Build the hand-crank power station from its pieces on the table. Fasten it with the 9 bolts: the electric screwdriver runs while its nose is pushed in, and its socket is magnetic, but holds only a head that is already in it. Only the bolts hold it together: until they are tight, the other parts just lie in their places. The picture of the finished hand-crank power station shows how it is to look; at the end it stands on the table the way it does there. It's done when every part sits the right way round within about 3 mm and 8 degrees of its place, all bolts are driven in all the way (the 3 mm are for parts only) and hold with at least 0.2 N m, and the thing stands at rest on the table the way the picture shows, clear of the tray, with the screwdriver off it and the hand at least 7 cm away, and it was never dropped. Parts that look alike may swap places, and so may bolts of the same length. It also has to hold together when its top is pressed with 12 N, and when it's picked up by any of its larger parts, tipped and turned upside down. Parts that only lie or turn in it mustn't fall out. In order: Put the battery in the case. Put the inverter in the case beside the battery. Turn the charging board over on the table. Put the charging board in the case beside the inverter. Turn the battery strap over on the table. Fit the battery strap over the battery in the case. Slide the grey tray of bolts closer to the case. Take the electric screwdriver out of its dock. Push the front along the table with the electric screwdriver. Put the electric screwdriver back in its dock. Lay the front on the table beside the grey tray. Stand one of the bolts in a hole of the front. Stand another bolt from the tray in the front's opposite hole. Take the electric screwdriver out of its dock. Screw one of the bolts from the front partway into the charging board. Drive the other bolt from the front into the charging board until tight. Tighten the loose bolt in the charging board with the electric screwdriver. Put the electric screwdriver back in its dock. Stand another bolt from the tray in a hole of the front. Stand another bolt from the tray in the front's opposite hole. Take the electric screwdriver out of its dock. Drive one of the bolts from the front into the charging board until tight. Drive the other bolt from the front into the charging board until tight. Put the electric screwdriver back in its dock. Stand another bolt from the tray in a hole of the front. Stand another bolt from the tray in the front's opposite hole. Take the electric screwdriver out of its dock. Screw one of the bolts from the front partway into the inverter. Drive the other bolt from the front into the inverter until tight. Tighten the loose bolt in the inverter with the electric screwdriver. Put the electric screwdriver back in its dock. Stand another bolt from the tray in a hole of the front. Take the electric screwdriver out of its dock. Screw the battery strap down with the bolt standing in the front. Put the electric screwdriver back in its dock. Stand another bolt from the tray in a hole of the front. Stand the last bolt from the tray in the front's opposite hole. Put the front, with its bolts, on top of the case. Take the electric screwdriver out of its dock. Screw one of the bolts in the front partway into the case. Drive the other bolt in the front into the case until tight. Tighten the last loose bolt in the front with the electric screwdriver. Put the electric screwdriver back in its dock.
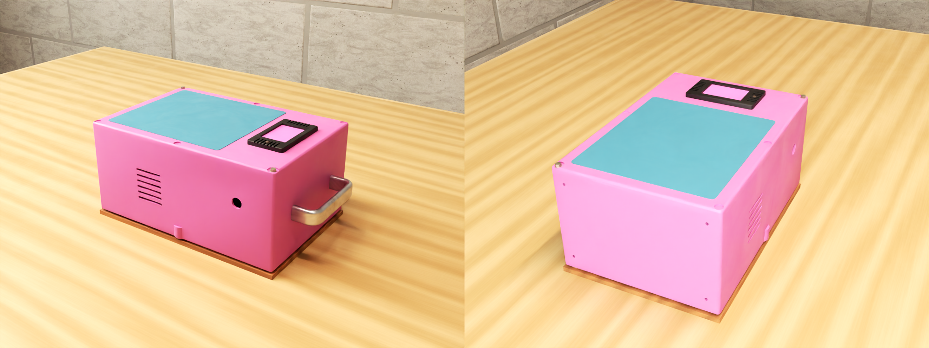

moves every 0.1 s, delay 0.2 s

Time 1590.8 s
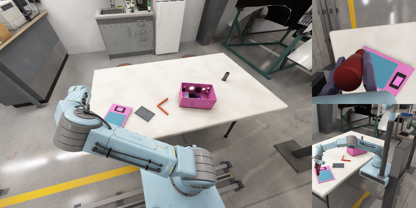C551 R384651346460591493467493594034e446575286

hold
hold
hold
hold
hold
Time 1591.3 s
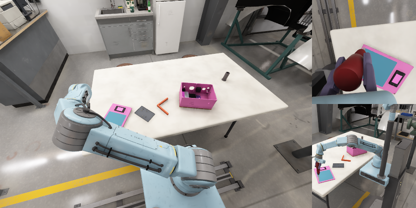C551 R385650347460591493467493594034e446573286

hold
hold
hold
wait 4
R500490500
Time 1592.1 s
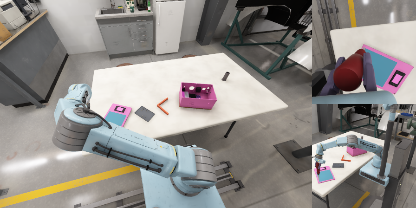C551 R385650347460591493467493594034e446573286

R501478500
R501463500
R502453501500501500500
R510450504500503499500
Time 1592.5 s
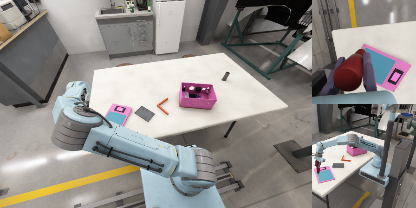C551 R386639347460591493467493594034e449569286

R519451508499505499500
R531460513499507498500e516475497
R540470518499510497500
R547483519499512497500
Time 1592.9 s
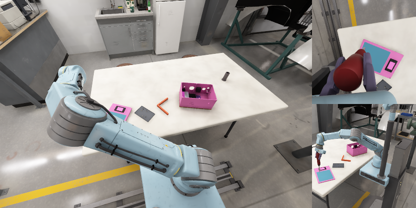C551 R393622350461592495474494596034e455558285

R551492520498512497500
R553498520498513497500
R552499519499513497500e511489502
R552500519499513497500
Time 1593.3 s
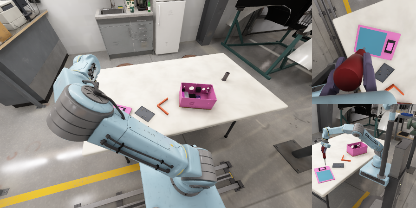C551 R417618359465594500494498600034e462550285

R552500520499513497500
R553500521499513497500
R552499519499513498500
R551499519499513498500
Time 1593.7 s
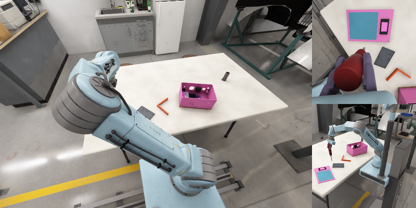C551 R437618366468595505510498599034e467546287

R550499519500513498500e507496511
R550500519500513498500
R551500519500513498500
R552499519500513498500
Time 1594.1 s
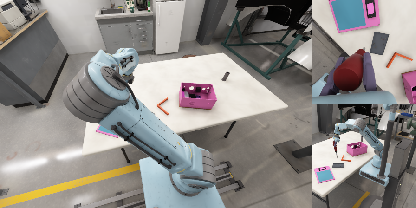C551 R459618375472596510530498596034e471543292

R551499518500513499500
R551499518500513499500
R550499519500513499500e508502521
R552500520501514499500
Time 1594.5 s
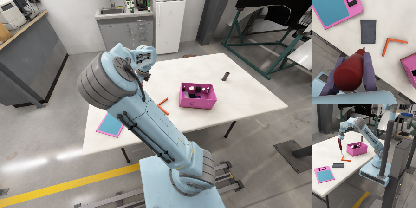C551 R484618384477596516550497587034e476542300

R552500521501513499500
R552500521501513500500
R551500520501513500500
R551499518501513500500
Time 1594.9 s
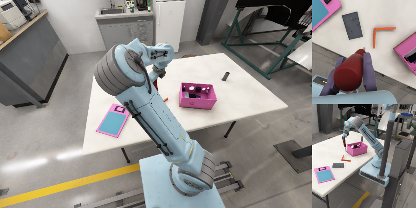C551 R506618393481596521566496575034e481543311

R552499519501513500500
R552499519501513500500e517509530
R552499519501513501500
R552498518502513501500
